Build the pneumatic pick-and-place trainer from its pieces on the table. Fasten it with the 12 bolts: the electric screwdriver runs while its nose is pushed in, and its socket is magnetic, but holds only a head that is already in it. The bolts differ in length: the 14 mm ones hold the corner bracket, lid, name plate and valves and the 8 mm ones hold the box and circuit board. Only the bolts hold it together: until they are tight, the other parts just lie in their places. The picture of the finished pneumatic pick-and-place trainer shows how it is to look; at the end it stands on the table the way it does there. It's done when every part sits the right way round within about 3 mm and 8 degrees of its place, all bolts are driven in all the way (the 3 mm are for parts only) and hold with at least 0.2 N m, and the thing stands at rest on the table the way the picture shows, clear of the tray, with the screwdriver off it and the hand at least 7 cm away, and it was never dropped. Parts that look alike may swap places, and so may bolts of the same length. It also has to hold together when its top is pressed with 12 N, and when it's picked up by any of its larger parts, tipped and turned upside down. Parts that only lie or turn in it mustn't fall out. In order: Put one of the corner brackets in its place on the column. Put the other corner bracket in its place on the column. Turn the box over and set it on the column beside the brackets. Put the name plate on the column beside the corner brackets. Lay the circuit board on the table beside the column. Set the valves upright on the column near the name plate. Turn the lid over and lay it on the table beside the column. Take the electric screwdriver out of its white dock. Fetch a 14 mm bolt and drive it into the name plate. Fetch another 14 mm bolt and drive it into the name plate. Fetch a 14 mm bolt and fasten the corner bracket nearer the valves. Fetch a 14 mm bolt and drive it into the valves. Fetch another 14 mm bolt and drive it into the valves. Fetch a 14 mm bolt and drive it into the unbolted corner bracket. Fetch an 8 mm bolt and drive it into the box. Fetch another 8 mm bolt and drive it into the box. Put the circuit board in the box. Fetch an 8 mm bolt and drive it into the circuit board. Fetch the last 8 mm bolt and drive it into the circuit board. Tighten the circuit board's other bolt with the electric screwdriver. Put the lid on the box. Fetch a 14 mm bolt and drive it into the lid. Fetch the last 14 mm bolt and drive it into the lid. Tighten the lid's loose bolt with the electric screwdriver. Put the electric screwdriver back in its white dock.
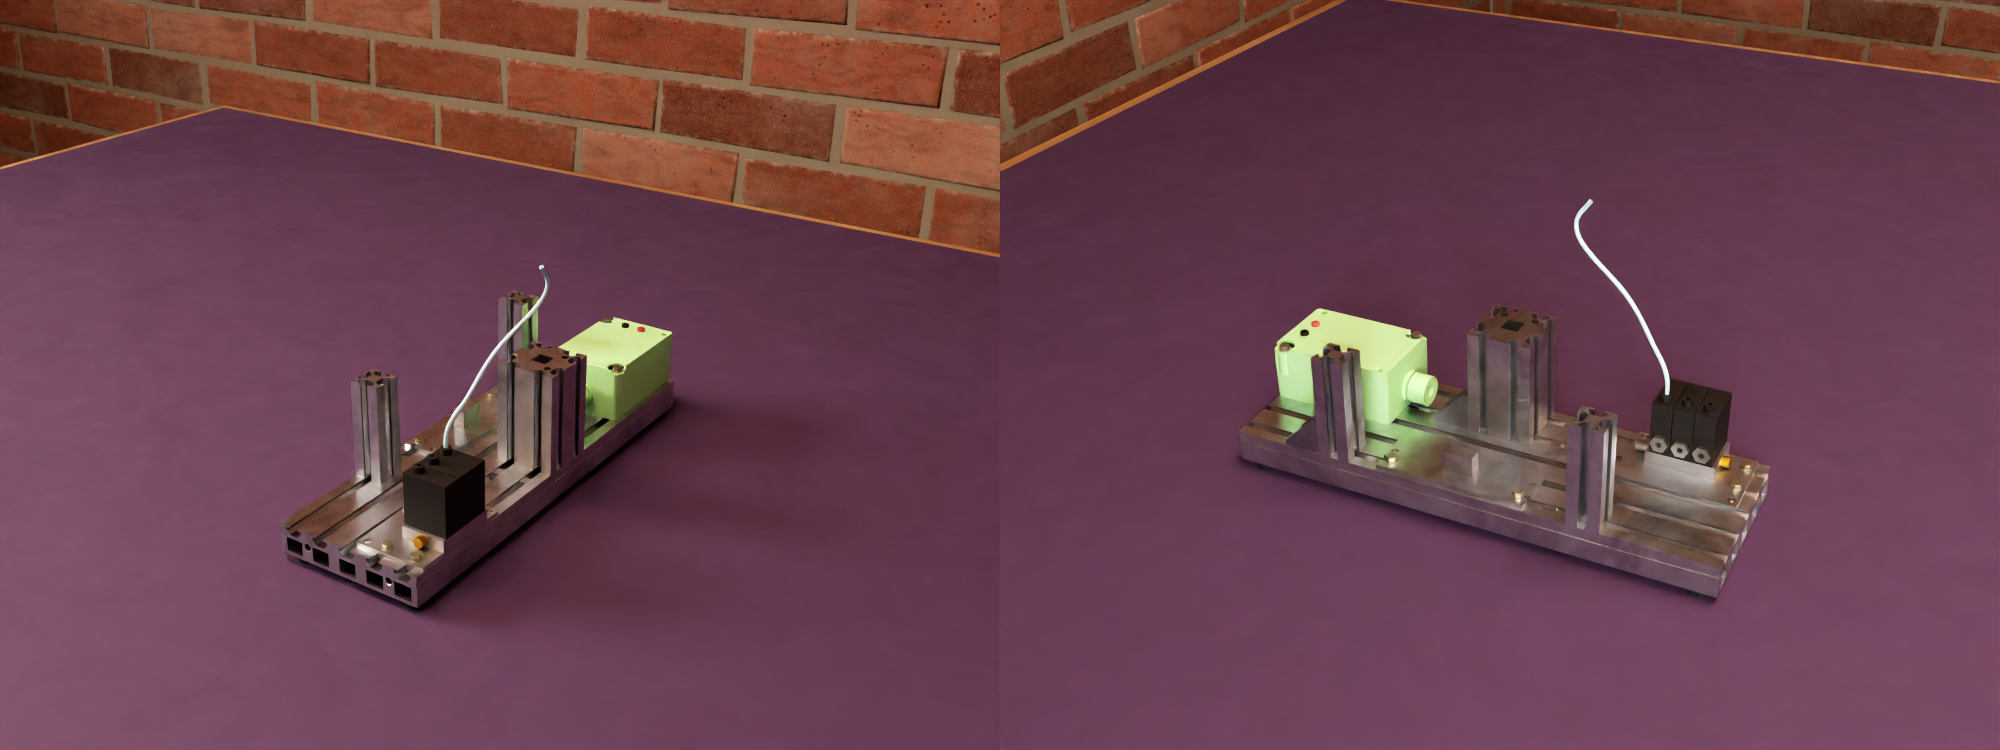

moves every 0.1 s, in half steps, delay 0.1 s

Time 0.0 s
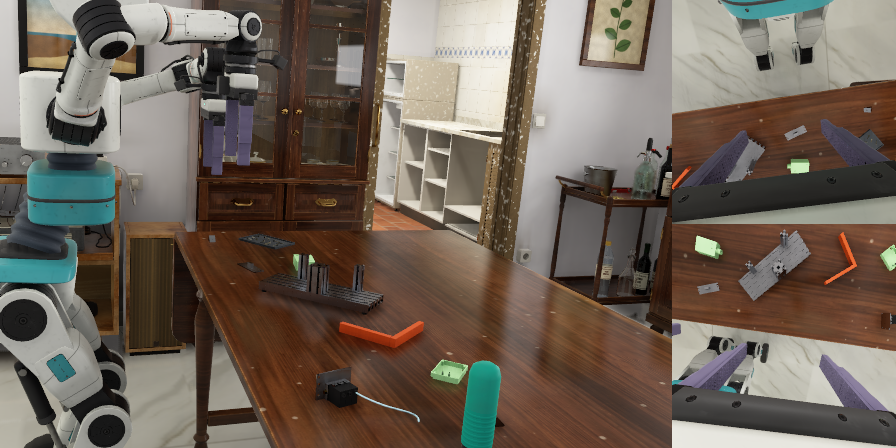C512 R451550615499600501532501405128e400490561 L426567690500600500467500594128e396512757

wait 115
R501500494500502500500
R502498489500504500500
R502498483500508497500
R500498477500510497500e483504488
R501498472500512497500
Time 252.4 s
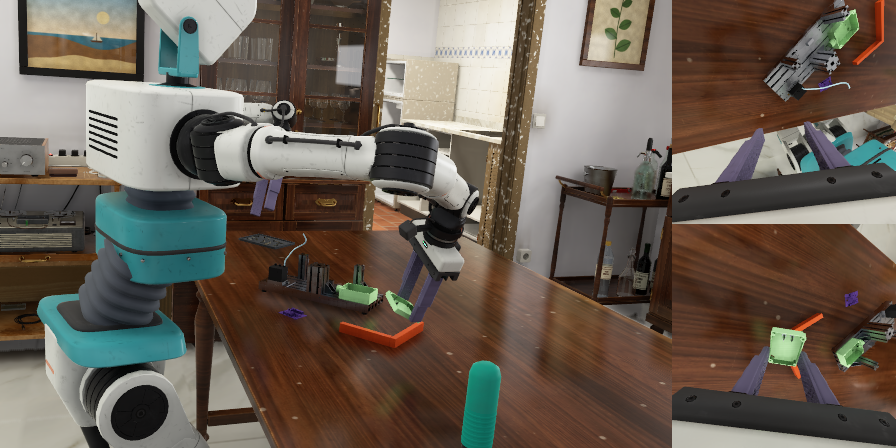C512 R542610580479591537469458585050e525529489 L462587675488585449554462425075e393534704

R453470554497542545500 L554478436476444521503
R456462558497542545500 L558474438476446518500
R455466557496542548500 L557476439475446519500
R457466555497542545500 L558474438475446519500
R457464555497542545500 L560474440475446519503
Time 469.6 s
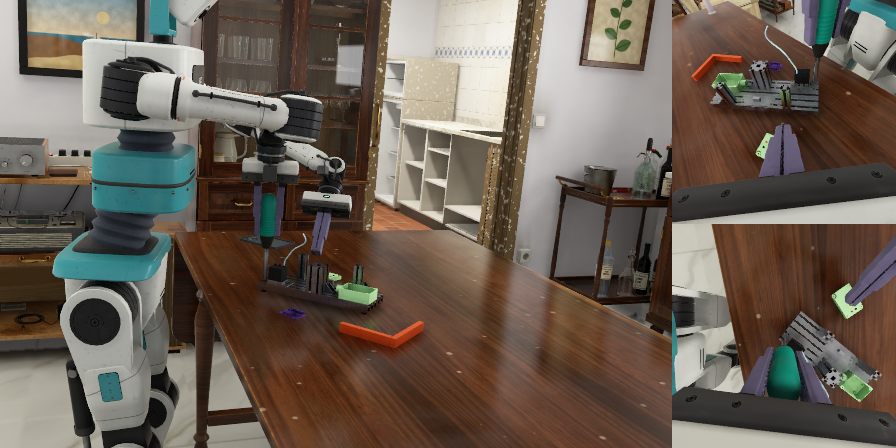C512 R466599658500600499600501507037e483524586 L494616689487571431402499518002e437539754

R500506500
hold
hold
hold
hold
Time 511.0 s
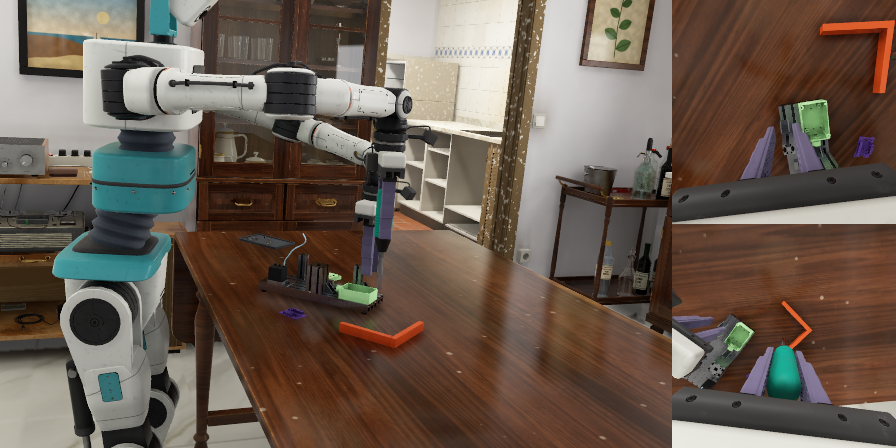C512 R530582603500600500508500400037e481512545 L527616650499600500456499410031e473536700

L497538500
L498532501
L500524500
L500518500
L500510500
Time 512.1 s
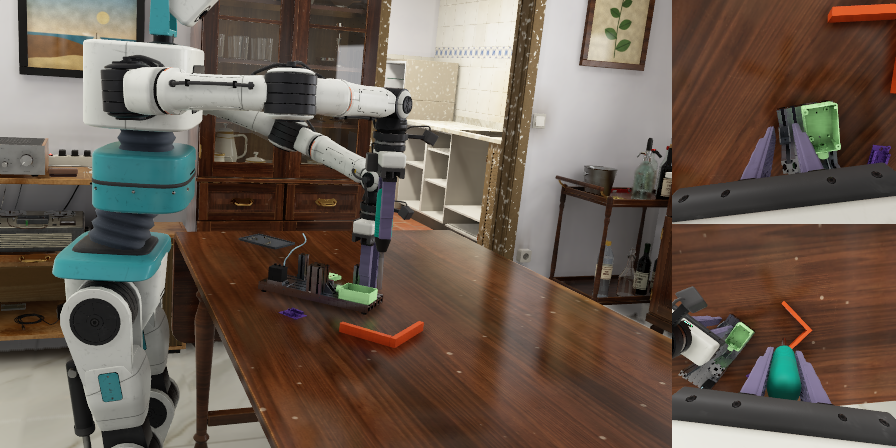C512 R530582603500600500508500400037e481512545 L527627650499600500456500410031e472541697

hold
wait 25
L500498500
L500496500
hold
L498498497500498500500
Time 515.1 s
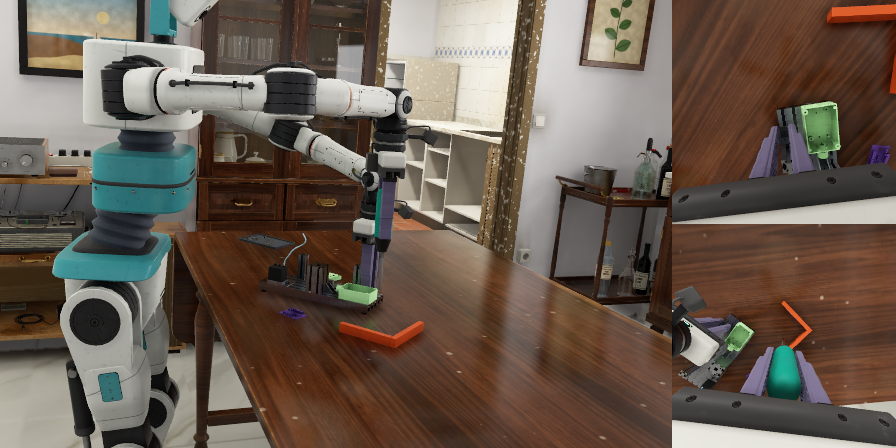C512 R530582603500600500508500400037e481512545 L527626650499600500456500410017e472541697

L495498496500496500500
L496500498
L497502500
L499504498
L500504500
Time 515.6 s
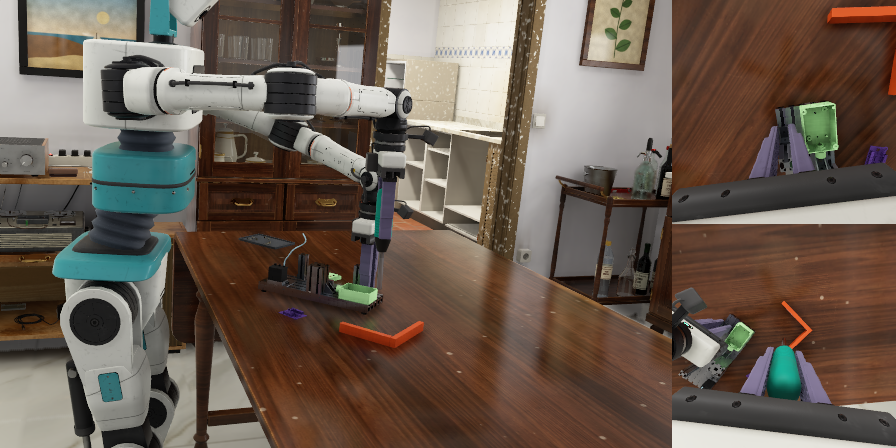C512 R530582603500600500508500400037e481512545 L526627649499600500458500409017e472541698

hold
hold
R500498500
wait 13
L500502500500500500514
L500502500500500500511
hold
hold
hold
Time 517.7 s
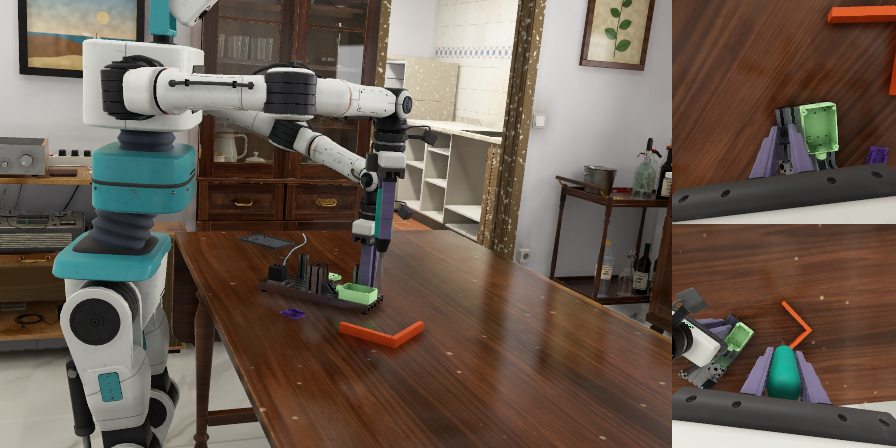C512 R530582603501600500508500400037e481512545 L526627650499600500458500409027e472541697

hold
L499498498
L499490498
L500480500
L501464502
L500452500
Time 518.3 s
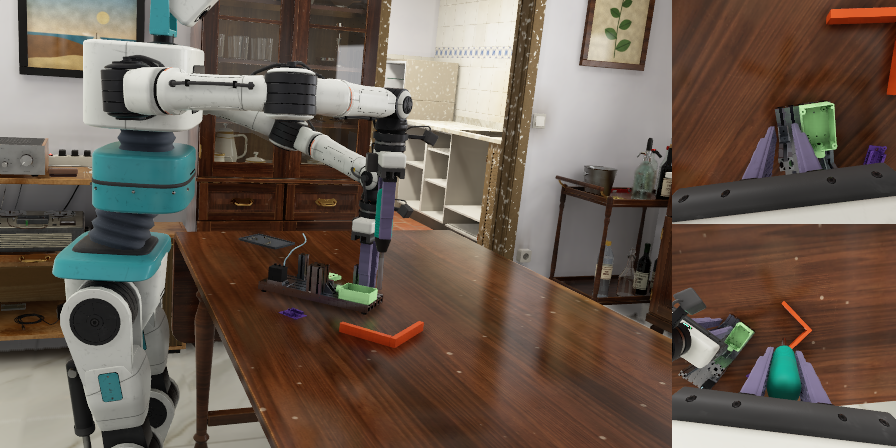C512 R530582603500600500508500400037e481512545 L526625649499600500458500409028e472540698

L500454500
L500464500500500500500
L500480500
hold
hold
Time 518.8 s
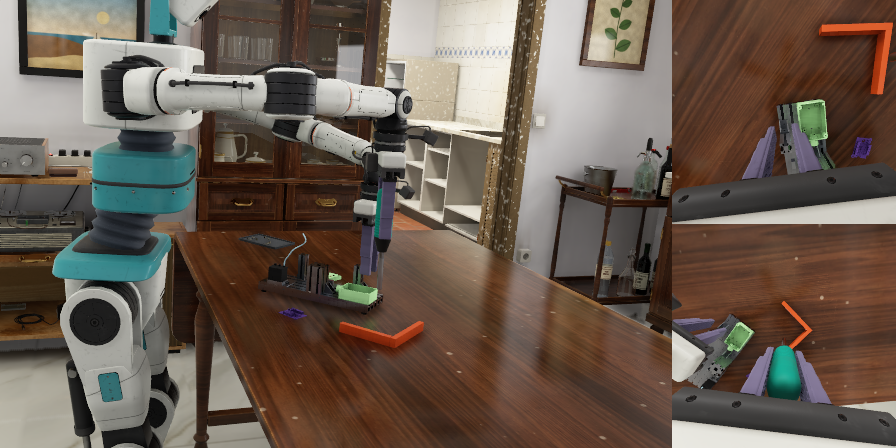C512 R530582603500600500508500400037e481512545 L527615649500600500458500409028e473535701

hold
hold
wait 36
L500496500
L498486501
L496476505500496500503
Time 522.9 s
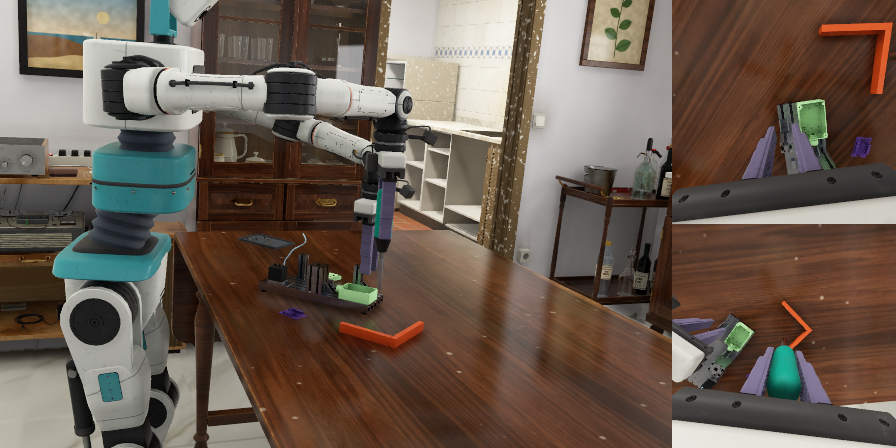C512 R530582603500600500508500400037e481512545 L527614649499600500458500409028e473535701

L489470518500486500500
L480470533500474500497
L471478547500462500500
L463488561500452500492
L454496575500442500500
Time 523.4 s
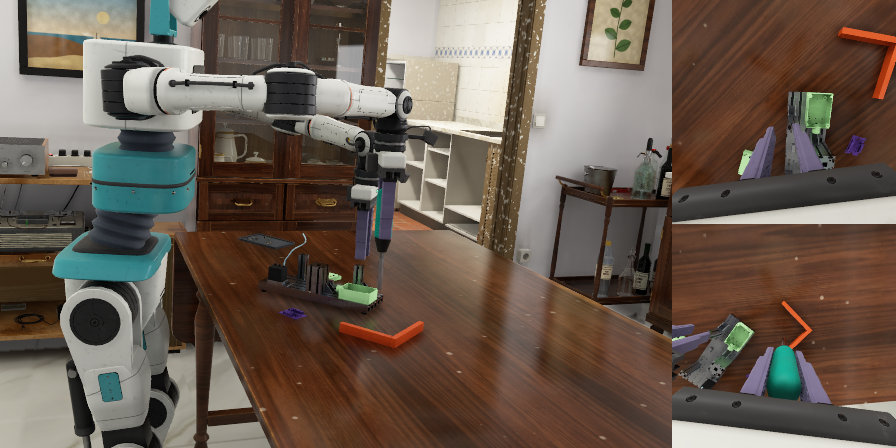C512 R530582603500600501508500400037e481512545 L522607658500600500480500402024e472532711

L449498584500436500500
L447500586500434503500
L447500586500434503497
L449502584500432503507
L450500586501432502500
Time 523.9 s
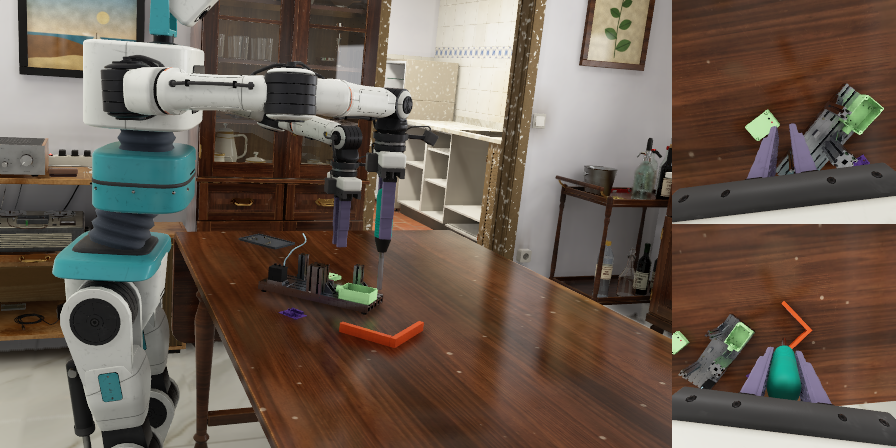C512 R530582602500600501508500400037e481512545 L508607681500600499540499408020e460533735

L450500586501434502500
L447498586500434500496
L447498586500432500500
L447500586500432503494
L449500584497434502500
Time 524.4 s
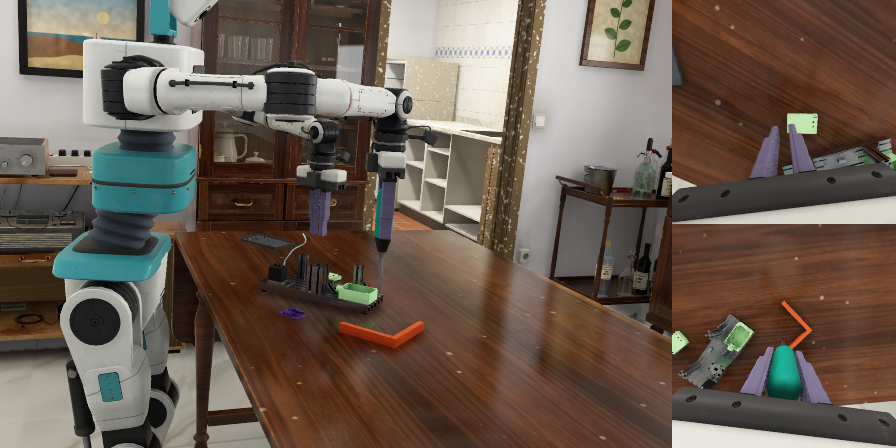C512 R530582603500600500508500400037e481512545 L494607705501600499587499451014e440531754

L447500586496434501500
L447498586496434501500
L449498584496434501497
L450498583493434500500
L452500582492434499500
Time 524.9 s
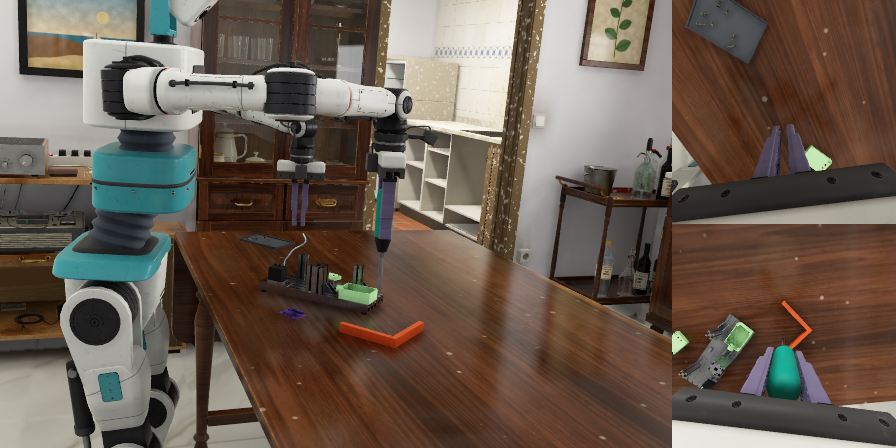C512 R530582603500600500508500400037e481512545 L480607728502600495599498513011e416525765

L451500585492434496500
L451500585491434494500
L451500585491434494500
L450500586492434493503e420464491
Re499498498 L451498588493434490500
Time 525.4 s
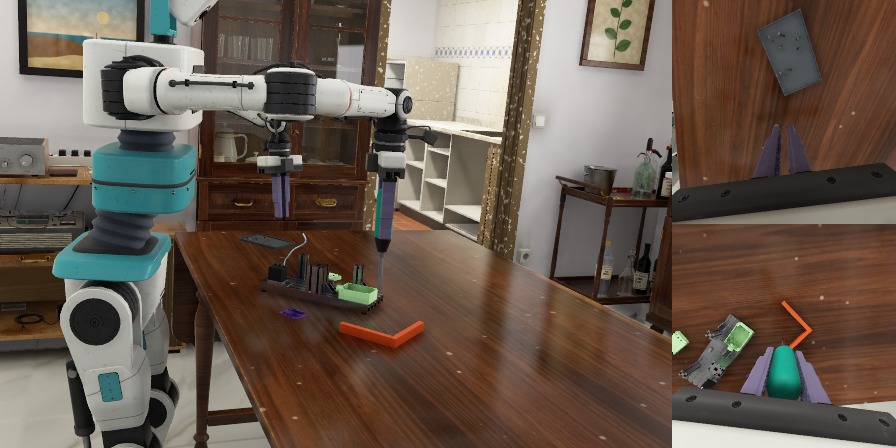C512 R530582603500600500508500400037e481512545 L467607752511599491571499570011e392514767

L451500588494434489500e429470483
L454506588494434489500
L456520584494436489496
L458536577497444490500
L464550565497452490500
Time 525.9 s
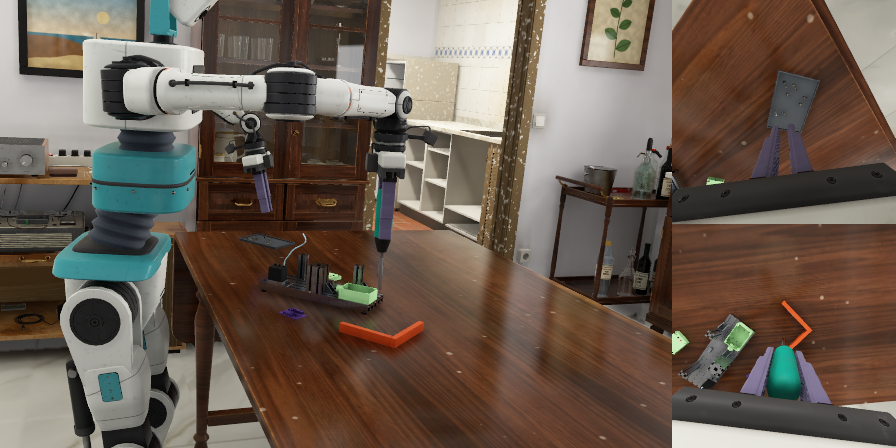C512 R530582603500600500508500400037e481512545 L454609776526597496517499599014e375506763

L474558548500466493505
L483556531500478497500
L489540516500486497500
L493522508
L495510504
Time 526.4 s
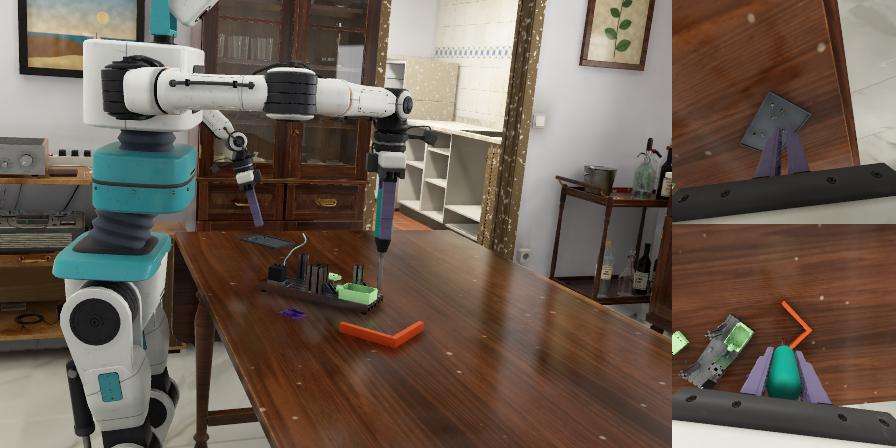C512 R530582603500600500508500400037e481512545 L448623786531595502491500600009e376507763

hold
hold
hold
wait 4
L500500500500498500500
hold
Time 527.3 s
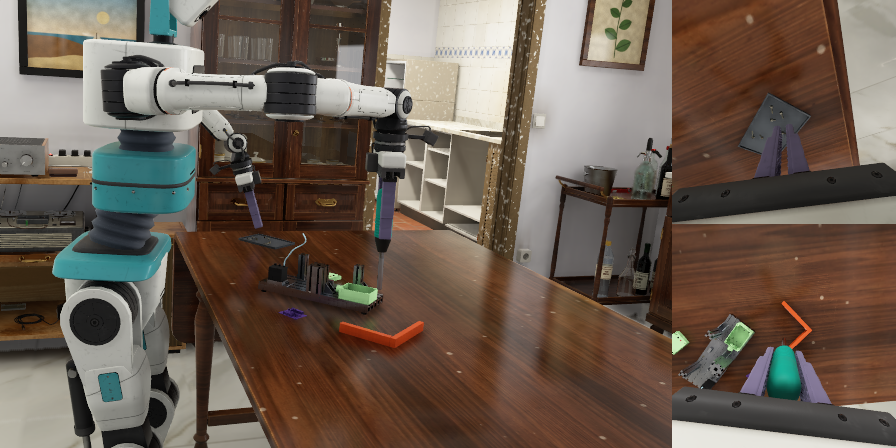C512 R530582603500600500508500400037e481512545 L448623786531595503491500600009e377508764

hold
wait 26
L498506501
L497516500
L497528500
L497538500
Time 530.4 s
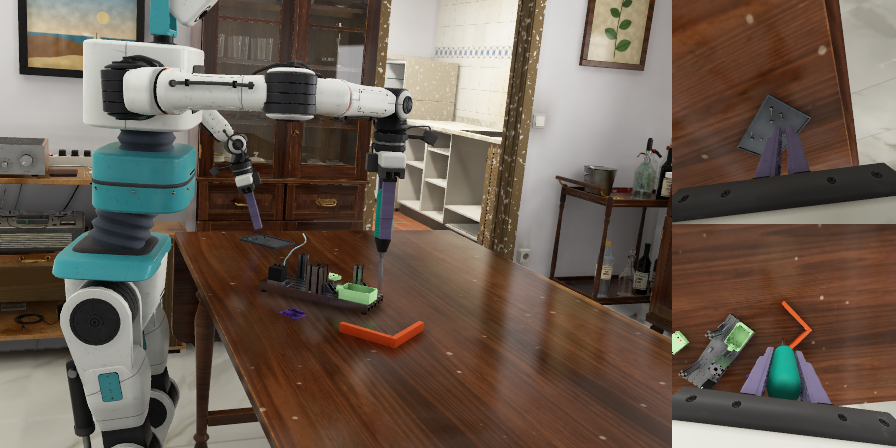C512 R530582603500600500508500400037e481512545 L448626786531595503491500600009e379509764

L497534500
L498524501
L498512501
hold
hold
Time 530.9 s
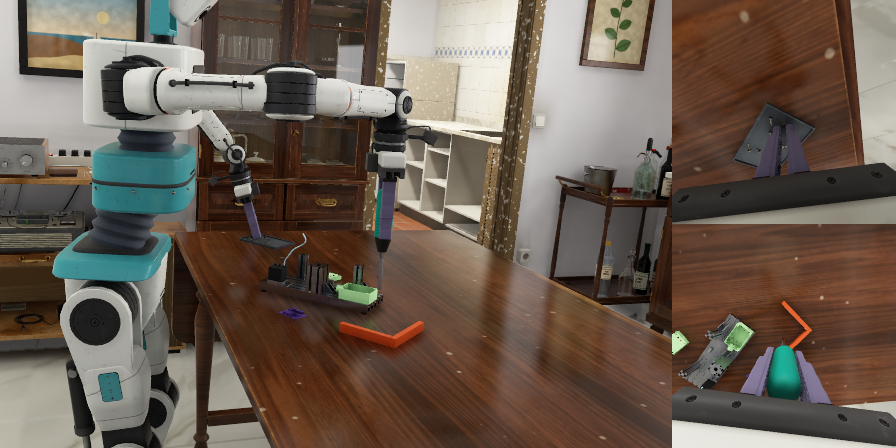C512 R530582602500600500508500400037e481512545 L447632786531595503491500600009e382511765

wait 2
L500504500500500500503
L500504500500500500503
L500504500500500500503
L500504497498502501495
hold
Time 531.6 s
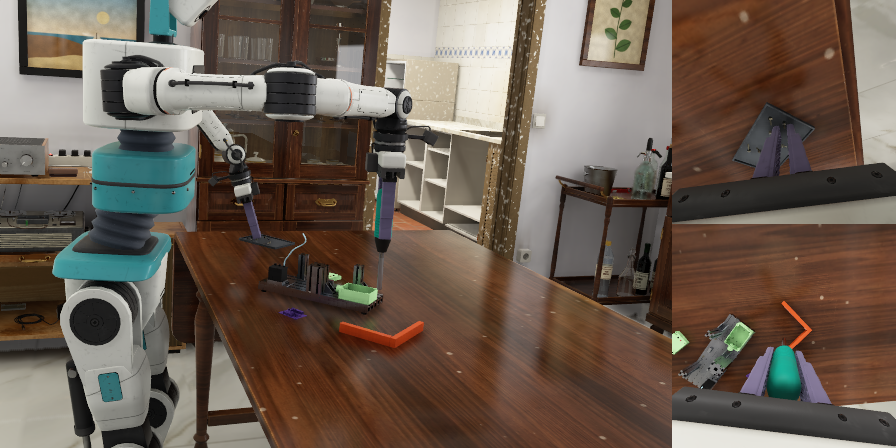C512 R530582602500600500508500400037e481512545 L447632786531595503491500600012e382511765

L500504497500500500500
hold
hold
hold
hold
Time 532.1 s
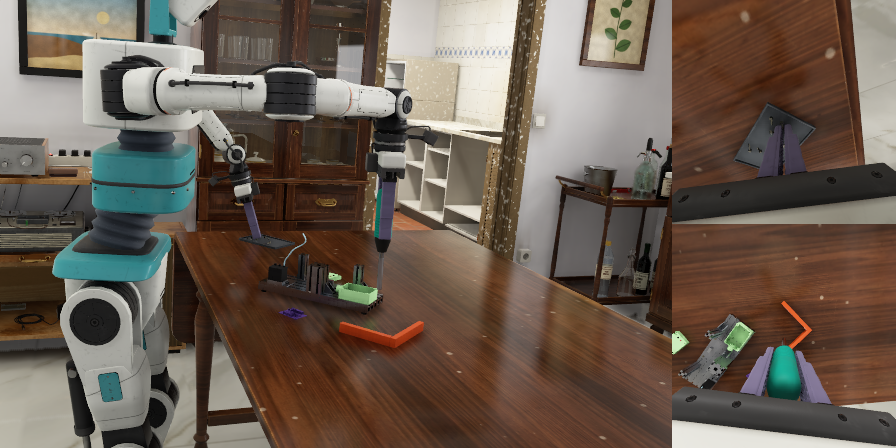C512 R530582602500600500508500400037e481512545 L447632786531595503491500600004e382511765

hold
hold
L500504500500500500495
hold
hold
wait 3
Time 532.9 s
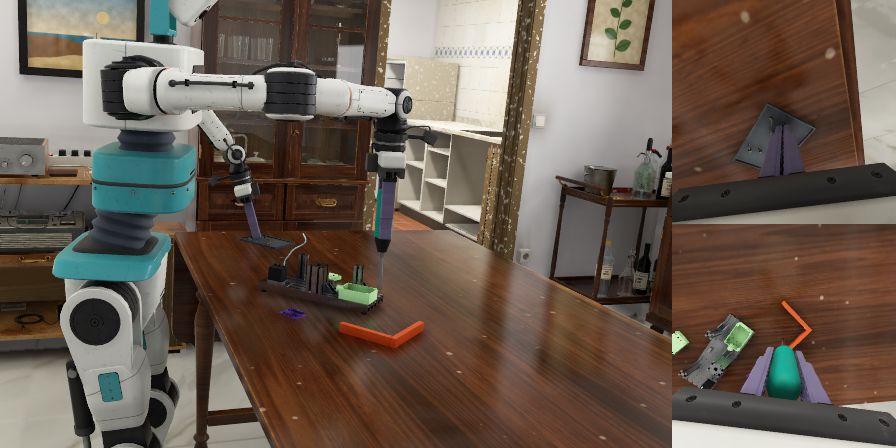C512 R530582602500600500508500400037e481512545 L447632786531595503491500600002e382511765

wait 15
L501502502
L500496503
L501492504
L501496504
L499504506500500500515
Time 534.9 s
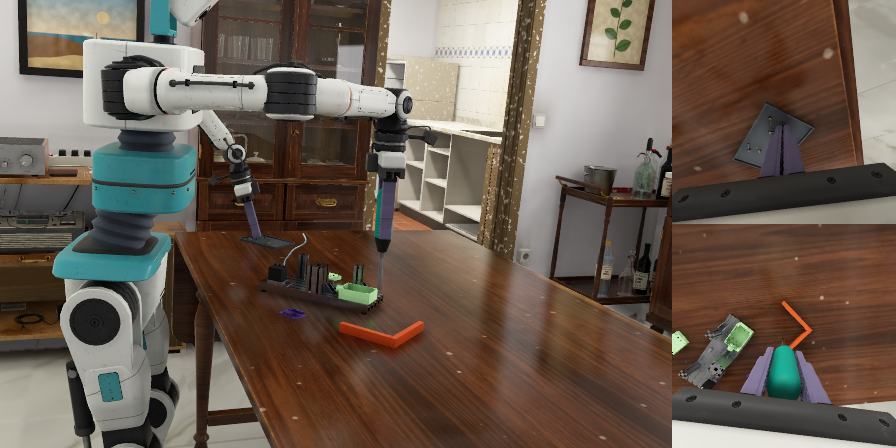C512 R530582603500600500508500400037e481512545 L448631787531595503491500600002e381511765

L498506504500500500506
L500504500500500503500
L500504500500500513500
L498504501499500521500
L497506500498500527500
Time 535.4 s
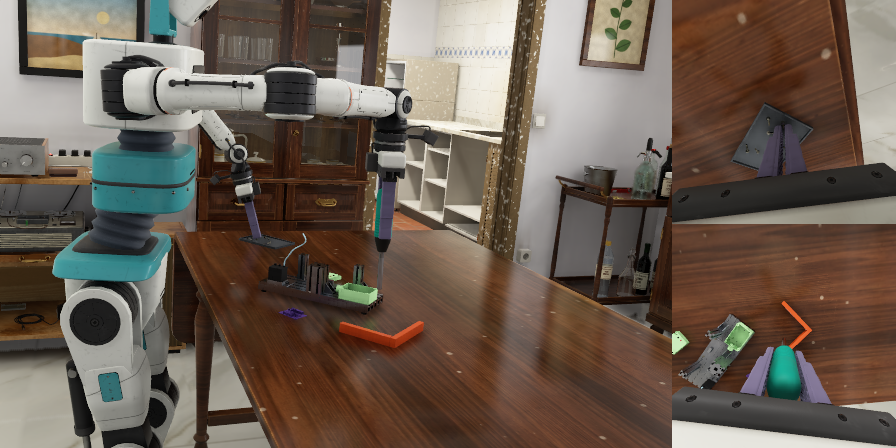C512 R530582602501600500508500400037e481511545 L447632787527596503491500600005e383511766

L497506500498500527500
L496506501498500527500
L498504501498500524495
L498504501498500514500
hold
